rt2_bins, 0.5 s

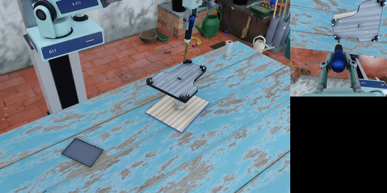R 569 443 394, -4 1 -100, 18 -98 -2, 34. Base. Camera 1347 -304 878, -64 42 -65, 55 83 0

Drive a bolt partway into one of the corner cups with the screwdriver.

0 127 128 130 128 128 128 255 128 128 128
